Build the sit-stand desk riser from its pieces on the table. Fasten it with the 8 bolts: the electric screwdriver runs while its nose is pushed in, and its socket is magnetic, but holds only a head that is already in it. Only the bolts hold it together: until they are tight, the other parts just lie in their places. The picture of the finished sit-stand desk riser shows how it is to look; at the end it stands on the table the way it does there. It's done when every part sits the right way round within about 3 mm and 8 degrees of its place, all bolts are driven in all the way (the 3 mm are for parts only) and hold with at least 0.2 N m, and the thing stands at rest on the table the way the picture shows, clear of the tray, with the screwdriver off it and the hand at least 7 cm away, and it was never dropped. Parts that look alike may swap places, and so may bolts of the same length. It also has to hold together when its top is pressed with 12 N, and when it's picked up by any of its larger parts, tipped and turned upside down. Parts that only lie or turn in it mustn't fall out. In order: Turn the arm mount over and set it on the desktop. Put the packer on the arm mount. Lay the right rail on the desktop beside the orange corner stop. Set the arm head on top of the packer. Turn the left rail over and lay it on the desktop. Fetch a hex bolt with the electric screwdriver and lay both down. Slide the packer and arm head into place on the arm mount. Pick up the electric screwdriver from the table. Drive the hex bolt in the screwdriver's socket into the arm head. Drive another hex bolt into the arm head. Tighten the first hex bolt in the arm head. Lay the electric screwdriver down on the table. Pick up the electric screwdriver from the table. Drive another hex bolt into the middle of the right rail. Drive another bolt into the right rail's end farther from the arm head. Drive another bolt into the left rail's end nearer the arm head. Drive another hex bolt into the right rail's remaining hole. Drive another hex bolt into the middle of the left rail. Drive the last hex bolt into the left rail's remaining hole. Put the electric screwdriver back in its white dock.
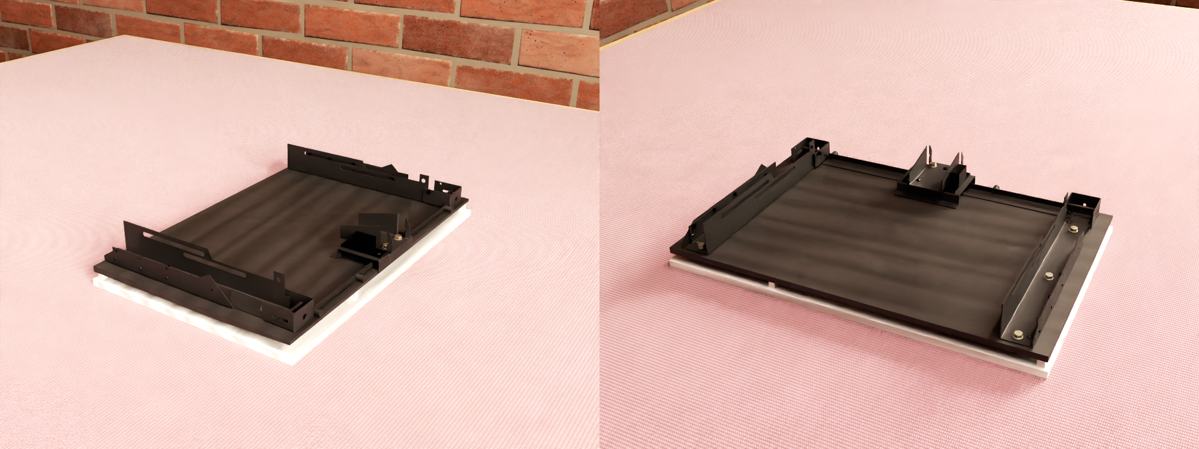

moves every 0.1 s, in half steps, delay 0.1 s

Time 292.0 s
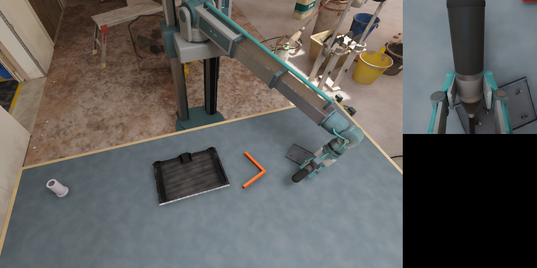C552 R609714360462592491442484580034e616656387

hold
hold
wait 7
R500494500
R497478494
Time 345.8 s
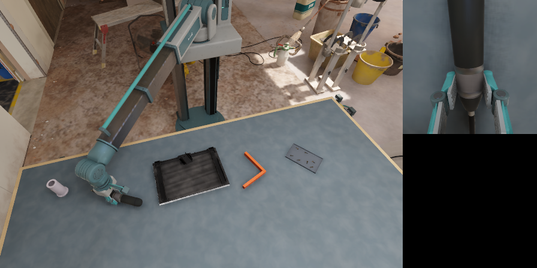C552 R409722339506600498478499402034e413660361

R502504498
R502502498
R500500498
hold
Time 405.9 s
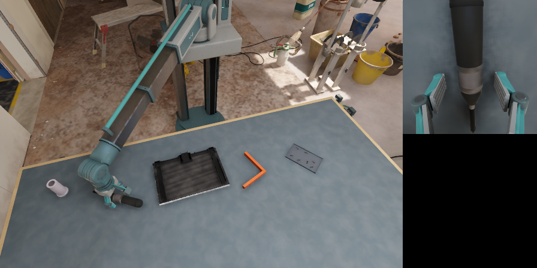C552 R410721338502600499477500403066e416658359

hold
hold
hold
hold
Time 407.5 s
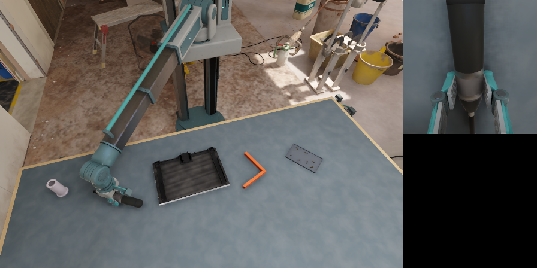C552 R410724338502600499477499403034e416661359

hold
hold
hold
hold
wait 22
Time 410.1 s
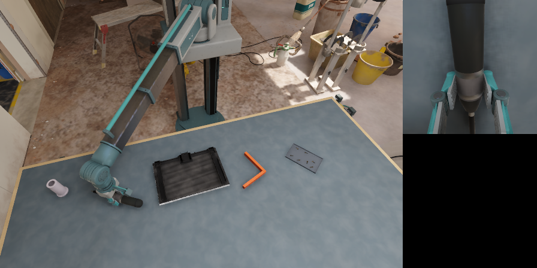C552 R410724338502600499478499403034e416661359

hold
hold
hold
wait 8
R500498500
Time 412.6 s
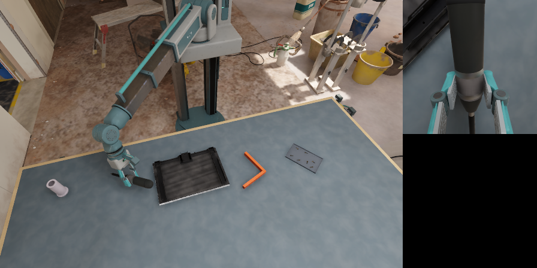C552 R429704351523590463455476414034e424648394

R599440569452526448500
R597440571454524446500
R593442574456522444500
R591442576458518443500
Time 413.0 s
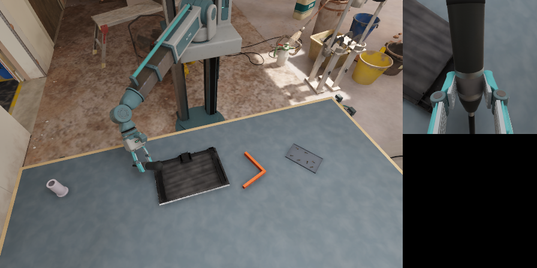C552 R445694361538569438436471429034e431649418

R592440578457516441500
R592438580457514441500
R590438582459512439500
R592440582461510439500
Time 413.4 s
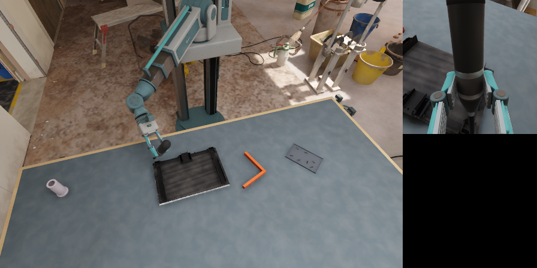C552 R459684373548539421422478442034e440656439

R586450577464506443500
R569474561469504454500
R546500542477502467500
R525520521
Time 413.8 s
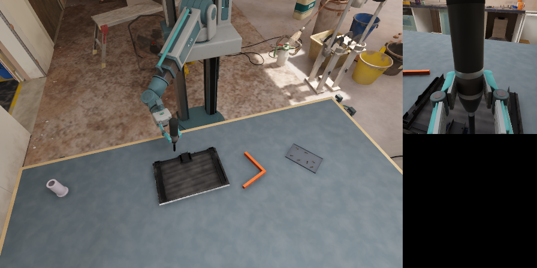C552 R473675385551506414415493448034e450663454

R513526508495500491500
hold
hold
R500502500
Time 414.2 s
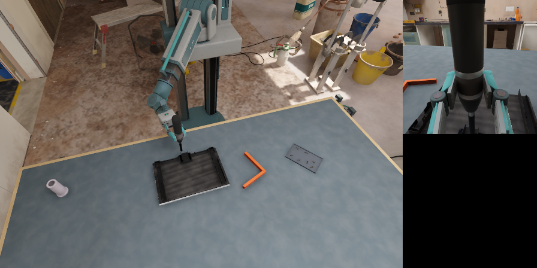C552 R476678388551497414414497449034e453670457

hold
hold
hold
hold
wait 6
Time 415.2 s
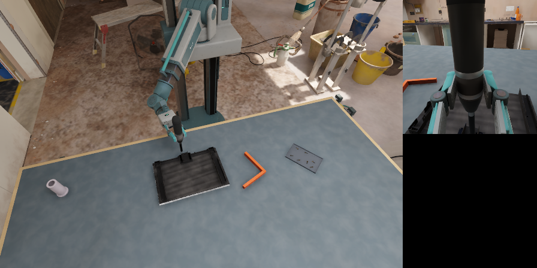C552 R476678388551498414414497449034e453670457

hold
hold
hold
hold
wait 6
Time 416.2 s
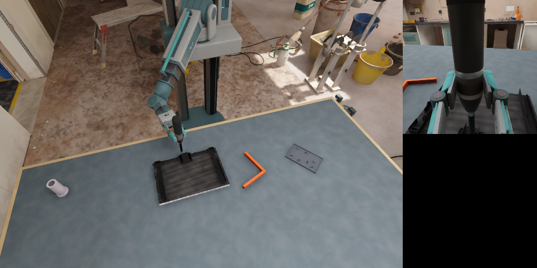C552 R476678388551498414414497449034e453670457

hold
hold
hold
hold
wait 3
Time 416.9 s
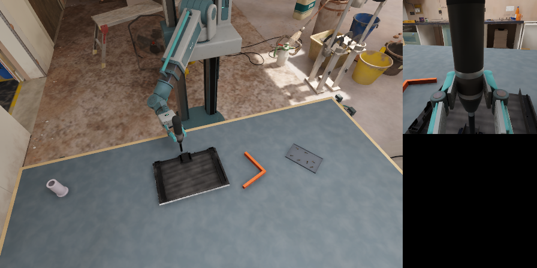C552 R476678388551498414414497449034e453670457

hold
hold
hold
hold
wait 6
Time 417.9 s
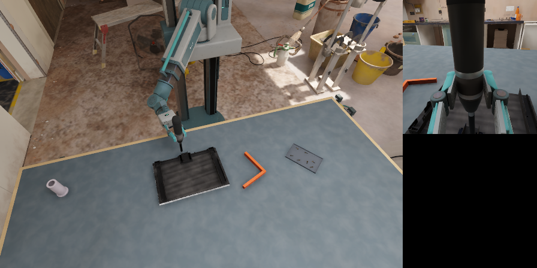C552 R476678388551498414414497449034e453670457

hold
hold
hold
hold
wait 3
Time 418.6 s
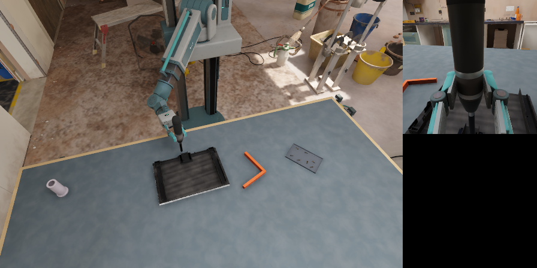C552 R476678388551498414414497449034e453670457

hold
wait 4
R500502500
R498510502
R496518503
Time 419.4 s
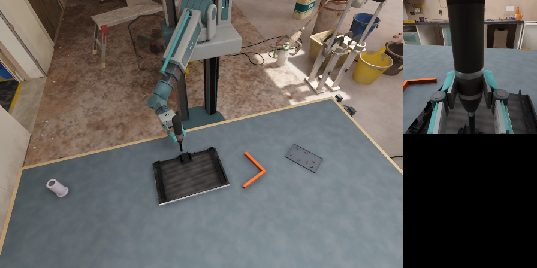C552 R476679388551498414414497449034e453670457

R496520503
R498518500
hold
R500506500
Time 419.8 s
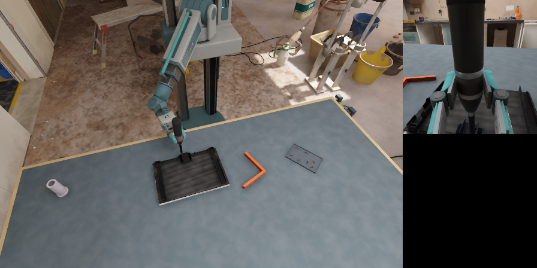C552 R475682388551497414414497449034e453673457

hold
hold
hold
hold
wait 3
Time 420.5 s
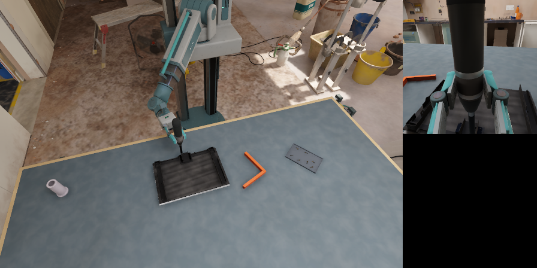C552 R475682388551498414414497449034e453674456

hold
hold
hold
hold
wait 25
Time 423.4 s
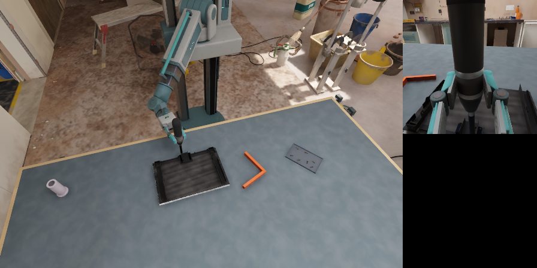C552 R475682388551498414414497449034e453674456

hold
hold
hold
hold
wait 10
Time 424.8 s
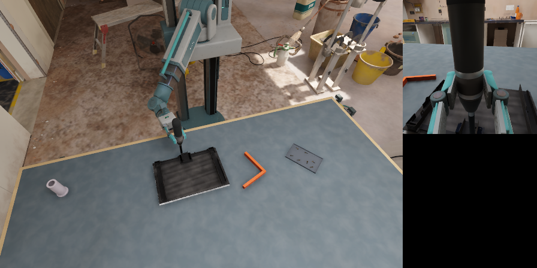C552 R475682388551498414414497449034e453674456

hold
hold
hold
hold
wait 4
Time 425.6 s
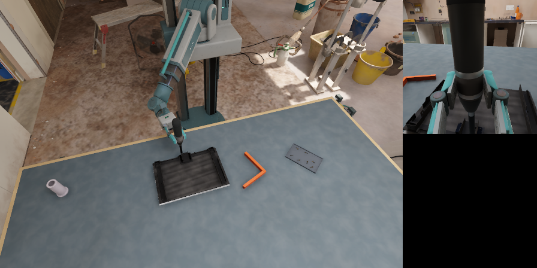C552 R475682388551498414414497449034e453674456

hold
hold
hold
hold
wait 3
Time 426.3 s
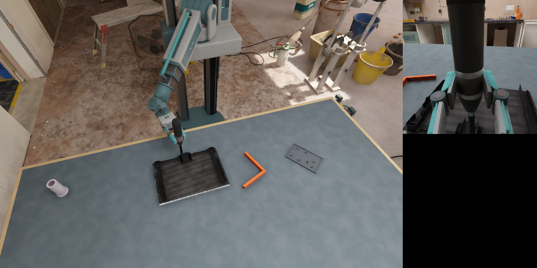C552 R475682388551498414414497449034e453674456

hold
hold
hold
hold
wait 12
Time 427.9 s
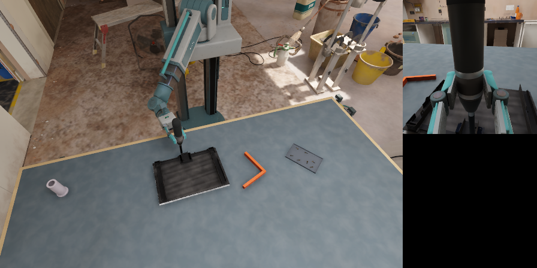C552 R475682388551498414414497449034e453674456

hold
hold
hold
hold
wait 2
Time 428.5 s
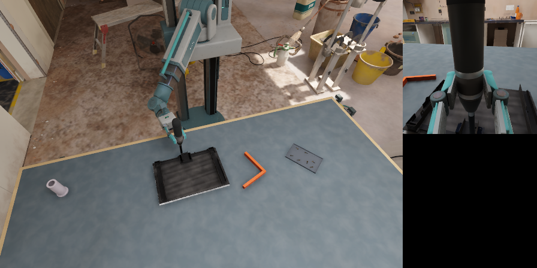C552 R475682388551498414414497449034e453674456

hold
hold
hold
hold
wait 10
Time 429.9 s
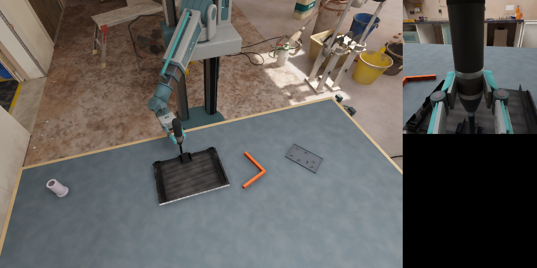C552 R475682388551498414414497449034e453674456

hold
hold
hold
hold
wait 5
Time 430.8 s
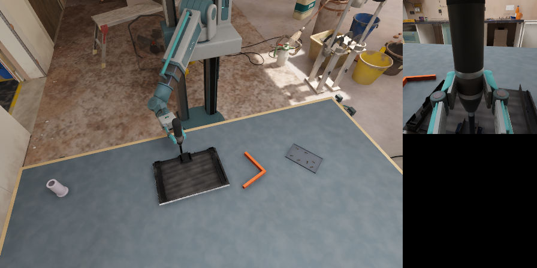C552 R475682388551498414414497449034e453674456

hold
R500498502
hold
R502500502
R502504502
R502508502
R500508502
hold
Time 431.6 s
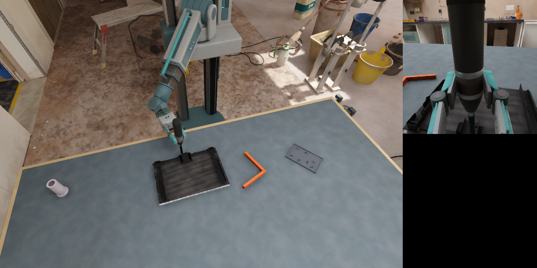C552 R475683388551498414414497449034e453674457

hold
hold
hold
hold
hold
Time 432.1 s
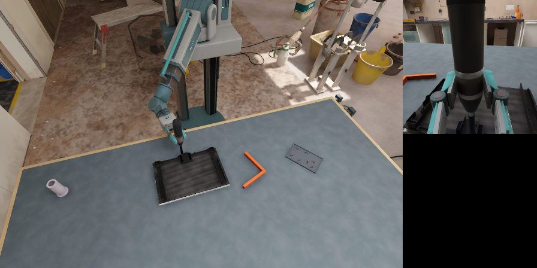C552 R475684389551498414414497449034e453675457

hold
hold
hold
hold
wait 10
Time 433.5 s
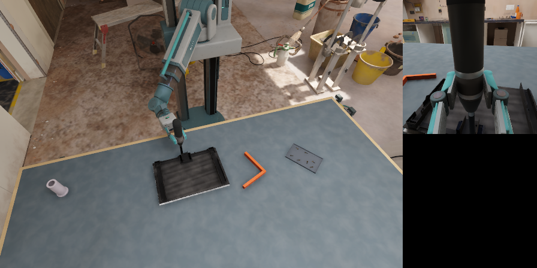C552 R475684389551498414414497449034e453675457

hold
hold
hold
hold
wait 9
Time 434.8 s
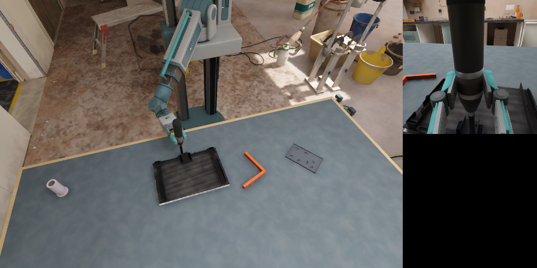C552 R475684389551498414414497449034e453675457

hold
hold
hold
hold
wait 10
